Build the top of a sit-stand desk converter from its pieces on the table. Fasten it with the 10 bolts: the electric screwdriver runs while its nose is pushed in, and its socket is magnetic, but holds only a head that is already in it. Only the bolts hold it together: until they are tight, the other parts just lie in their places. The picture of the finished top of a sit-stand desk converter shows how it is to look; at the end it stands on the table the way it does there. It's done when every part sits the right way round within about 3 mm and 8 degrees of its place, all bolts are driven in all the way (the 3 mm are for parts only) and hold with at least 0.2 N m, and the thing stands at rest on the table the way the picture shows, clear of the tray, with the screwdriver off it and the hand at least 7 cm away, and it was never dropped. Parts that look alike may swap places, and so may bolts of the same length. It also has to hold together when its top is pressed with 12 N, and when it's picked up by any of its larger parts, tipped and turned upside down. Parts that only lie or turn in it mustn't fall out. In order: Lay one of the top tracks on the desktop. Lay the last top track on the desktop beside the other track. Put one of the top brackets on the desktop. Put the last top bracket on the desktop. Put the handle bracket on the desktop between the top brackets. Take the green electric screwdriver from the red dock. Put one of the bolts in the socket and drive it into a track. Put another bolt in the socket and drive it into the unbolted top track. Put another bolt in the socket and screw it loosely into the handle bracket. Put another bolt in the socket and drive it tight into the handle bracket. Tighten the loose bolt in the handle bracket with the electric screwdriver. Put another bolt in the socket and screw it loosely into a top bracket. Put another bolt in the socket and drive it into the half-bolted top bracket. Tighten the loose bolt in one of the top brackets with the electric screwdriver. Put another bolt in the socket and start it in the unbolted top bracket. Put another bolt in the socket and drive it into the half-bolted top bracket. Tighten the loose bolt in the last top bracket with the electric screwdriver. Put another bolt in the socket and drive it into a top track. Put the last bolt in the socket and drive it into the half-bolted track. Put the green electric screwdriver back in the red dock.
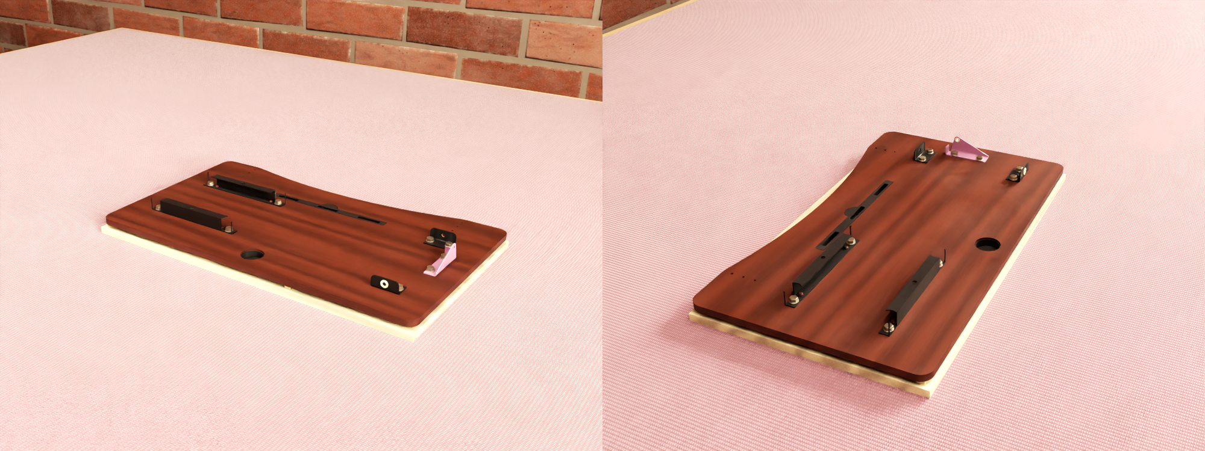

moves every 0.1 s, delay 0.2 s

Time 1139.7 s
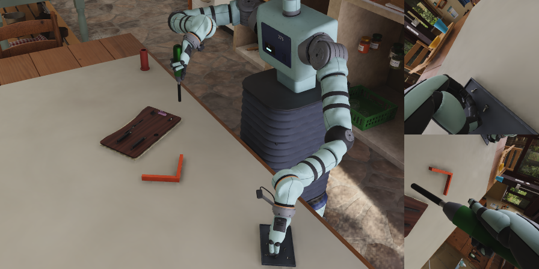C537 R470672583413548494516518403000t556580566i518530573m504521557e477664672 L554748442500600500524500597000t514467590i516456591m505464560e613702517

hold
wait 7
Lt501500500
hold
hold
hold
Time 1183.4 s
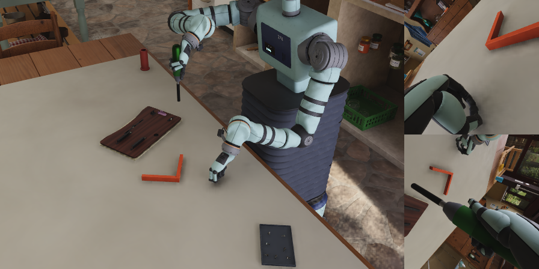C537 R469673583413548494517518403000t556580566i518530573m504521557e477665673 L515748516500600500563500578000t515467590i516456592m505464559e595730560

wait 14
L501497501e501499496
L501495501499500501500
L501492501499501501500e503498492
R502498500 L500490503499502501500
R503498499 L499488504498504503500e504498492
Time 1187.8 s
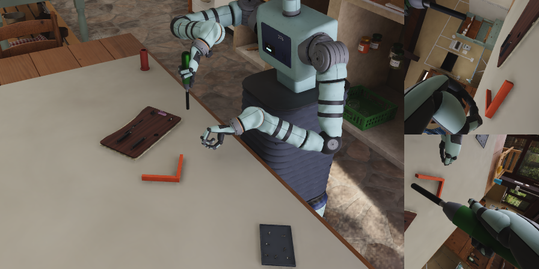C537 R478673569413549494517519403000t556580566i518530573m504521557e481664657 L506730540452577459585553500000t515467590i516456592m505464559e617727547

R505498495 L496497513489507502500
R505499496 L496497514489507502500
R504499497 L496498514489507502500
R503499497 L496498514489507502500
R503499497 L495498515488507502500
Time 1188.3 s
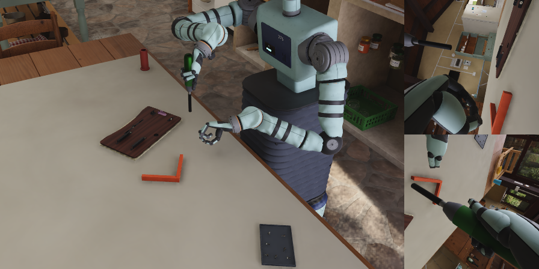C537 R480673566413549494517519403000t556580566i518530573m504521557e482664653 L503729546443566451581554478000t515467590i516456591m505464559e617726545

R504498498 L495498515487507502500
R504498498 L495498515486507502500
R503498498 L495498516485507501500e492497494
R502498498 L495498516485506501500
R502498499 L495497516485506501500
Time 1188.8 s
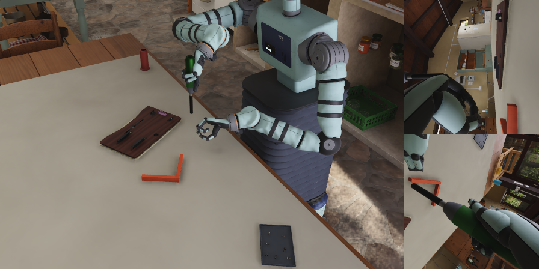C537 R482674564413549494517519403000t556580566i518530573m504521557e483664651 L500728554434551444575548455000t515467590i516456591m505464559e615726544

R503498499 L495497517484505501500
R503498499 L495496517484505501500
L494495516484505501500
R502498500 L494496515484504501500
R502498500 L494495515484503500500e484497496
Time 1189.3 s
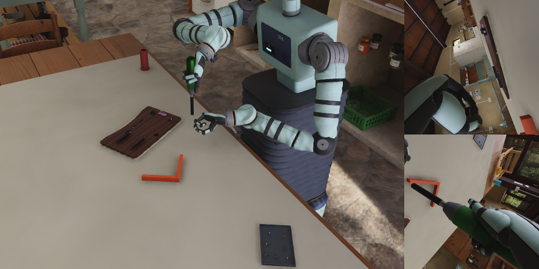C537 R482674562413549494517519403000t556580566i518530573m504521557e484664650 L496727562428532439569532435000t515467590i516456591m505464559e610725543

L494494514485503500500
L493494511487502500500
R502497500 L492493508489502500500
L492492505491502500500
R501498501 L493493502494501500500
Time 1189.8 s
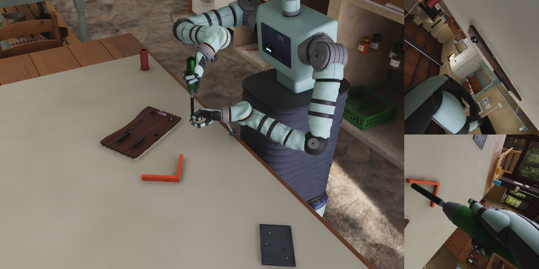C537 R482674562413549494517518403000t556580566i518530573m504521557e484664649 L492724568425514436566512425000t515467590i516456591m505464559e603724542

L495494500496500500500
L496495499
L497495499499501501500
hold
L500498500500500500500
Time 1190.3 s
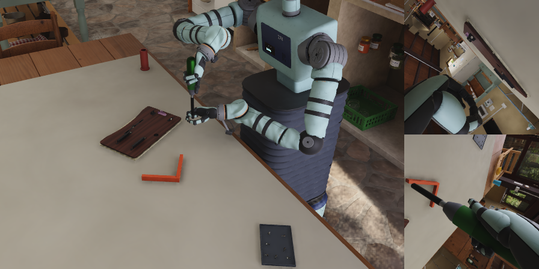C537 R482674562413549494517518403000t556580566i518530573m504521557e484664649 L488721569424508436564505424000t515467590i516456591m505464559e598722540

hold
R501498501500501499500
hold
R502497501500500500500
hold
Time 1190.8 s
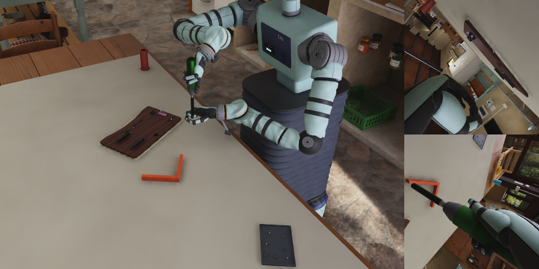C537 R482674562413549494517519403000t556580566i518530573m504521557e484664649 L488721568423507436564506423000t515467590i516456591m505464559e597722539

R501498502
hold
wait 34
R500498502
R499499504
R498500506
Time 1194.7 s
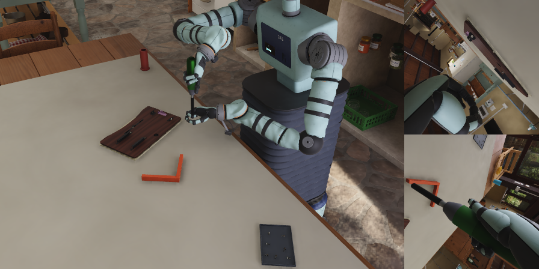C537 R483674562413549494517519403000t556580566i518530573m504521557e484664649 L488721568423508436564506423000t515467590i516456591m505464559e597722540

R497502508
R496503509
R495504510
R495503509500501500500
R496503508
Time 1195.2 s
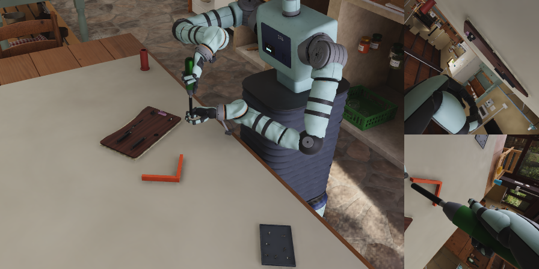C537 R481676565413549494517518403000t556580566i518530573m504521557e483665652 L488721568423508436564506423000t515467590i516456591m505464559e597722540

R498503506
R500501503
R501499502
hold
hold
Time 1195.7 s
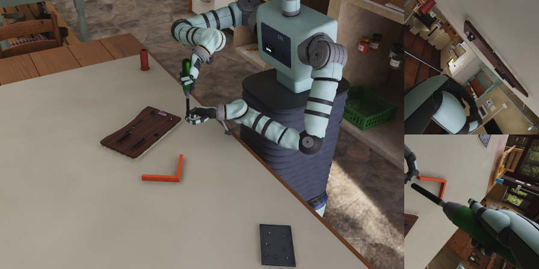C537 R478678568413548495516519403000t556580566i518530573m504521557e481667656 L488721568423508436564506423000t515467590i516456591m505464559e597722539

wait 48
R501499501
R501501500
R501502500
R501503501
R501503501
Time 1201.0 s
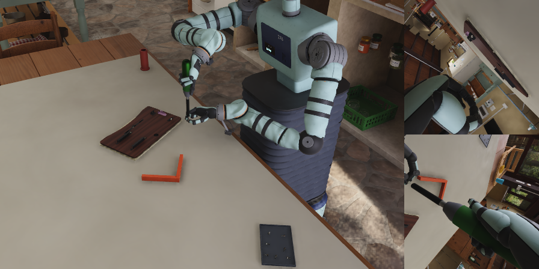C537 R478679568413549495516519403000t556580566i518530573m504521557e482668656 L488721568423508436564506423000t515467590i516456591m505464559e597722540

R501503501
R501502501
R502501501
R502500501
hold
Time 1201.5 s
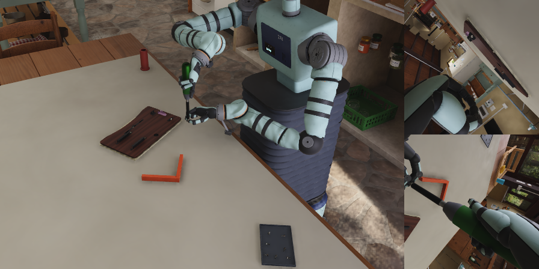C537 R478682567413548495516519403000t556580566i518530573m504521557e482669656 L488721568423508436564506423000t515467590i516456591m505464559e597722540

R501498501
R501498502
hold
R502498502
hold
R502498501
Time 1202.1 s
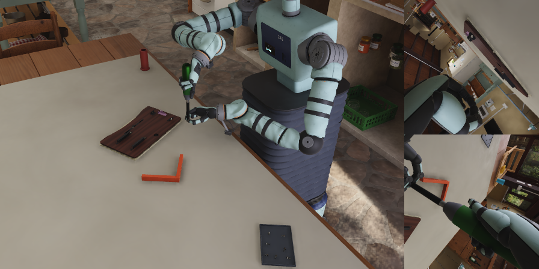C537 R478683568413548495516519403000t556580566i518530573m504521557e482670656 L488721568423508436564506423000t515467590i516456591m505464559e597722540

R502498502500501499500
R502498502500503499500
R501498502500505500500
R501498502500505500500
R501498502500505499500
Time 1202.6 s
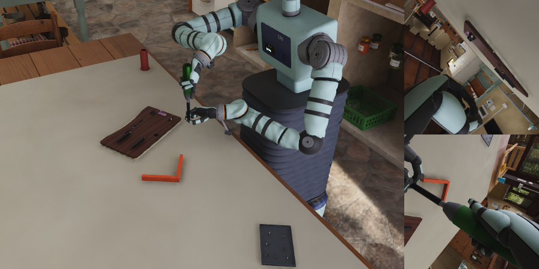C537 R479683568413549498513519403000t556580566i518530572m504521557e482670656 L488721568423508436564506423000t515467590i516456591m505464559e597722540

R501498502500506499500 L501498501
R501498503500506500500
R501499503500506500500
R501499502500506500500
R501498502500505500500
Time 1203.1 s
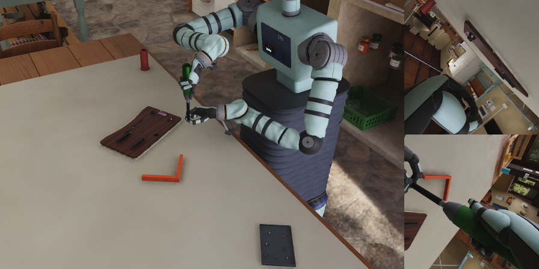C537 R478683569413549507502519402000t556580566i518530572m504521557e483670653 L488721568423508436564506423000t515467590i516456591m505464559e597722540

R501498502500504500500
R501498502500504500500
R502498502500503500500
R502498502
R501499502
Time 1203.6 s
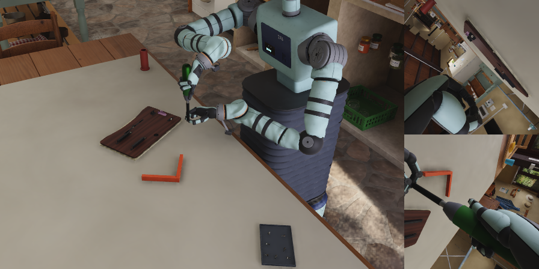C537 R478683570414548515494519402000t557580566i518530572m504521557e485671650 L488721568423508436564506423000t515467590i516456591m505464559e597722540

hold
hold
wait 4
R501497501500500499500
R501496501
R501495501
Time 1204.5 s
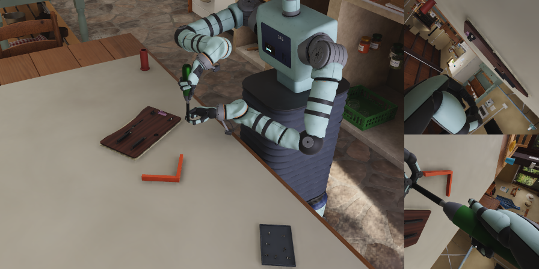C537 R478684570414548515493519402000t557580566i518530572m504521557e485672650 L488721568423508436564506423000t515467590i516456591m505464559e598722540

R501494502
R501493502
R501492501500500499500
R502492501 Li500501500
R502492501
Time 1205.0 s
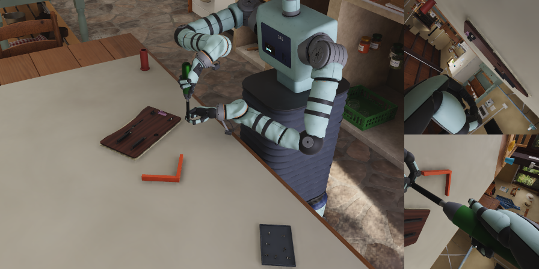C537 R478682570414549515493519402000t557580566i518530572m504521557e485671650 L488721568423508436564506423000t515467590i516457591m505464559e597722540

R501492501
R501493501
hold
R502496501
hold
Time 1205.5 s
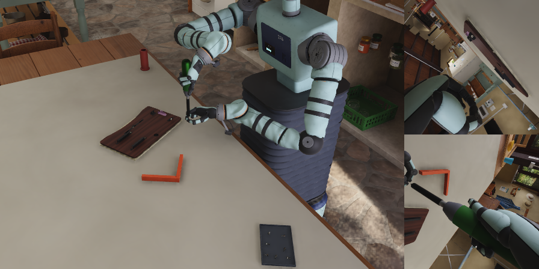C537 R478679570414549515493519402000t557580566i518530572m504521557e485669649 L488721568423508436564506423000t515467590i516457591m505464559e597722539

hold
hold
hold
hold
hold
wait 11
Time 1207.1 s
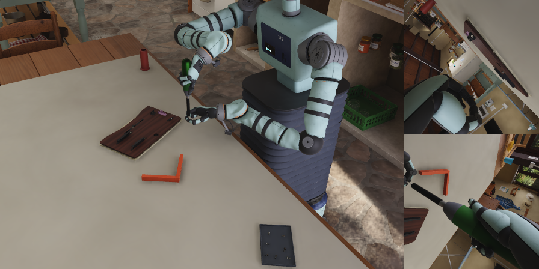C537 R478679570414549515493519402000t557580566i518530572m504521557e485669649 L488721568423508436564506423000t515467590i516457591m505464559e597722539

hold
hold
hold
hold
hold
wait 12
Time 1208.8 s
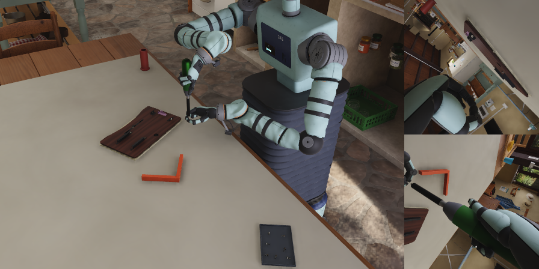C537 R478679570414549515493519402000t557580566i518530572m504521557e485669649 L488721568423508436564506423000t515467590i516457591m505464559e597722539

hold
hold
hold
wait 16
L503498501
R501497502 L509497502t500501500i500498500m500500501
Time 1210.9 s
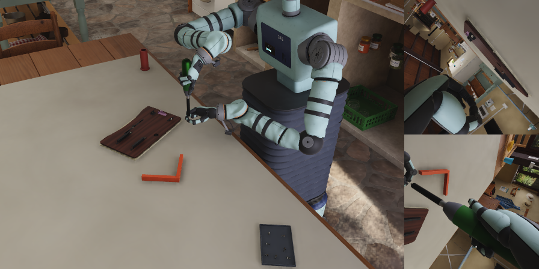C537 R478679570414549515493519402000t557580566i518530572m504521557e485669649 L488721568423508436564506423000t515467590i516457591m505464559e597722539

L515495503t500504500i499494500m500500502
R500497503 L519493504502499500500t500506500i499492500
R499498504 L520493505506499499500m500500502e513501499
R498498506 L517495506510500498500
R497498508500499500500 L511498507513499498500
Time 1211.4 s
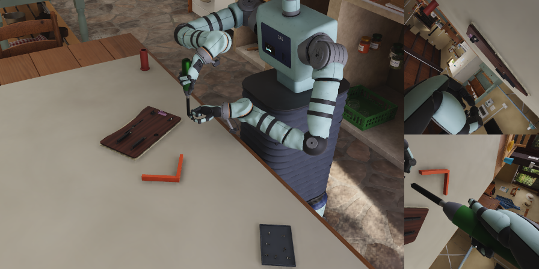C537 R478678571414549515493519402000t557580566i518530572m504521557e485669649 L494720569424509436564506424000t515470590i515452591m505464561e602722539

R495500511 L504500506515499498500
R493501515499498499500 L499501505517499497500
R490503518 L497502505518498497500
R488504521500498500500 L497503506518497497500
R487506523500498500500 L497502505518497496500
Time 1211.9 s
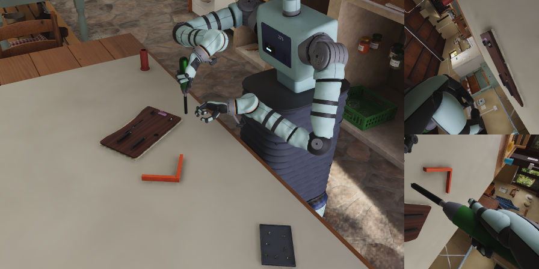C537 R475679575414549513496518402000t557580566i518530572m504521557e482670655 L498720572425528440566523429004t515473590i515448591m505464562e606725542

R486508525500498500500e493503533 L497502505518497496500
R485509527500498500500 L497502505517496496500
R484510528500498499500 L497502505517495496500
R483511528500497499500 L497503505517495495500
R484512527 L497503504516495495500
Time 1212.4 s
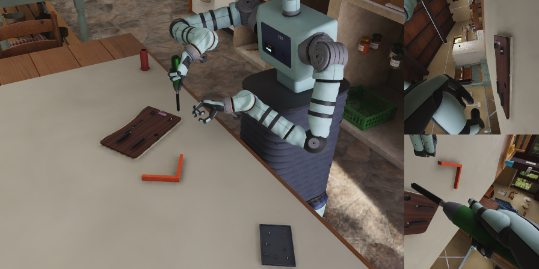C537 R467684588413549509500518402000t557580566i518530572m504521557e478672672 L496723575432553450573540444004t515473590i515448591m505464562e604728550

R484512527500498500500 L497503504516494495500
R485511525500497500500 L497502504517493495500e491504516
R487511523 L497502504516493495500
R488511521501498499500 L497503504516493494500e489501510
R490511518 L497503503516493493500e486498501
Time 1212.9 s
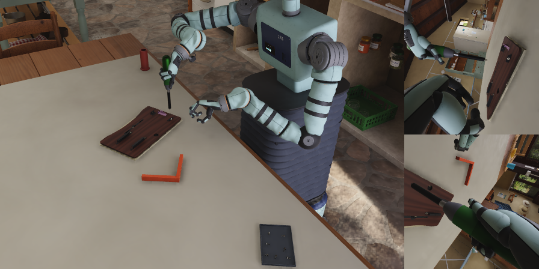C537 R457692603413549505505518402000t557580566i518530572m504521557e479674693 L494726578443574464582547467004t515473590i515448591m505464562e601731559

R492510514500499500500 L497503503515493493500e484496496
R494508510 L497503503515492493500e484495495
R496507508500499500500 L497503503514492493500e484494495
R499506506 L497502504514492492500e483493495
R500505504 L497503504514491492500e483493495
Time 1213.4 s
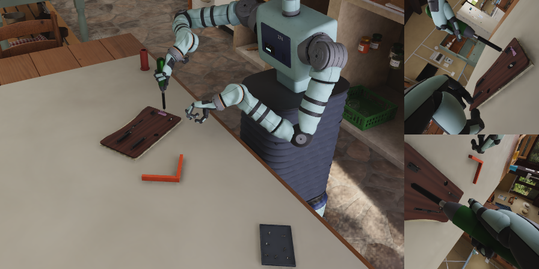C537 R451699611413549503507518402000t557580566i518530572m504521557e482675705 L492729580457589481590542493004t515473590i515448591m505464562e594730561

R500504502 L497503503513491492500e483493494
R501502501 L497504503513491491500e482492494
R502500500 L497503503513491490500e482491494
R502499499 L497503503513491490500e483490495
L497504503512492491500e484491496
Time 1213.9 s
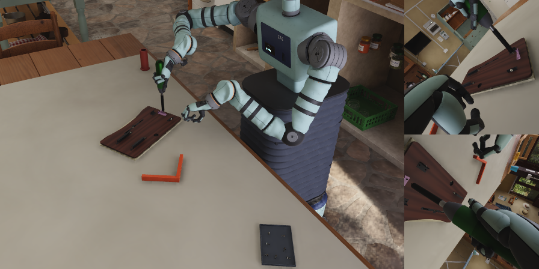C537 R450703614413549502508518402000t557580566i518530572m504521557e483676708 L490732583474597500595526518004t515473590i515448591m505464562e585727558

R502498500 L497506502510493491500e486493497
L498508502508494493500e490495498
L499507502506496495500e494496497
L501506501503498497500e497496495
L501504500501499499500
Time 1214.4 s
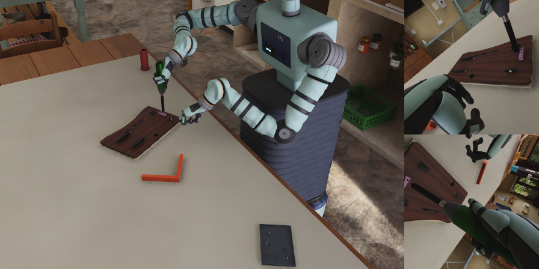C537 R450703614413549502508518402000t557580566i518530572m504521557e483677708 L488736585489598518593504535004t515473590i515448591m505464562e578723556

hold
Le499498496
hold
hold
hold
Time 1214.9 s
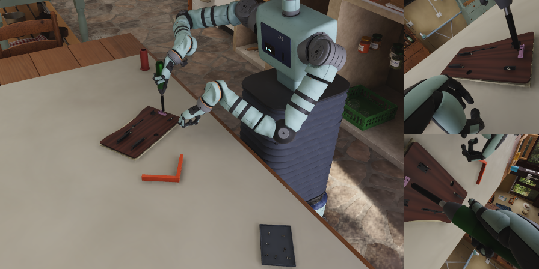C537 R450703614413549502508518402000t557580566i518530572m504521557e483676708 L488739585492598521593500538004t515473590i515448591m505464562e577722555

hold
hold
hold
hold
hold
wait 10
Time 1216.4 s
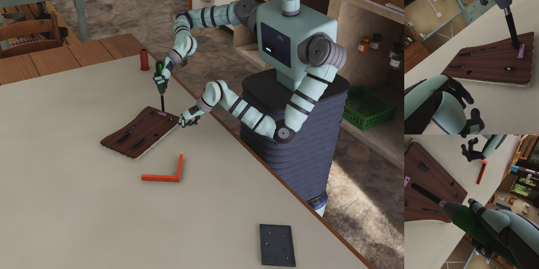C537 R450703614413549502508518402000t557580566i518530572m504521557e483676708 L488739585492598520593500537004t515473590i515448591m505464562e577721554

hold
hold
hold
hold
hold
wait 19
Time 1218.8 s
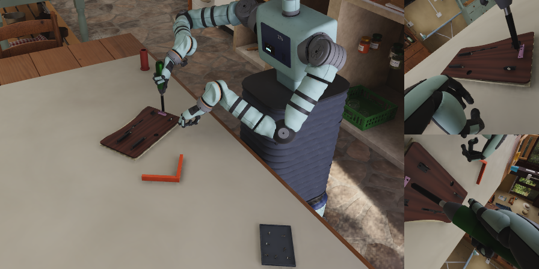C537 R450703614413549502508518402000t557580566i518530572m504521557e483676708 L488739585492598520593500537004t515473590i515448591m505464562e577721554

hold
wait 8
R503500500
R504503500
R504504500
R503503500
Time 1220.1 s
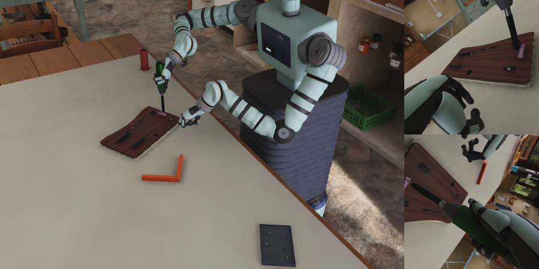C537 R450704614413549502508518402000t557580566i518530572m504521557e483677708 L488739585492598520593500537004t515473590i515448591m505464562e577721554

R502501500
hold
R502498500
hold
hold
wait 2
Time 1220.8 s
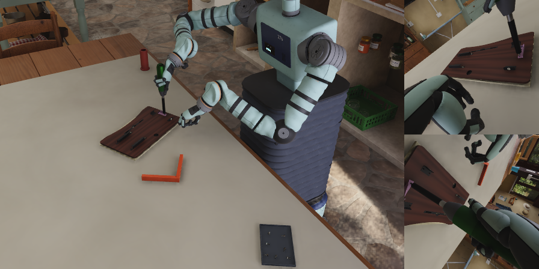C537 R451706614413549502508518402000t557580566i518530572m504521557e484678708 L488739585492598520593500537004t515473590i515448591m505464562e577721554

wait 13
R502498500
R502499500
hold
hold
R502498500
hold
R501498500
hold
R502499500
R503499500
